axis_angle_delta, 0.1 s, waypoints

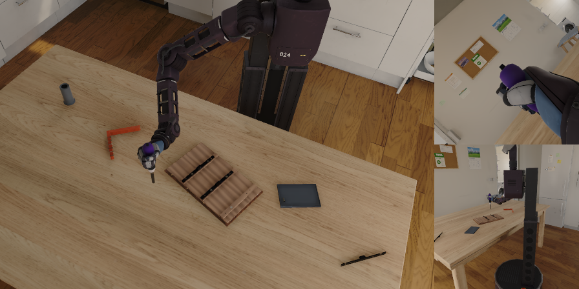R 494 -458 234, 94 31 16, 28 -94 17, 0, tips 30 51 88, 16 30 65, 5 29 64, -8 25 61, -18 25 58. Base. Camera 1171 -317 1208, -62 5 -79, 1 100 6

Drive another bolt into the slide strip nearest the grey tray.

position: -0.6 0.9 -0.4; rotation: -0.82 0.28 0.50 6.3; thumb: -0.2 1.1 -0.6; index: 0.1 0.8 -2.2; middle: 0.0 0.8 -2.3; ring: -0.1 0.9 -2.3; little: 0.0 0.8 -2.1
base: 0.0 0.0 0.0
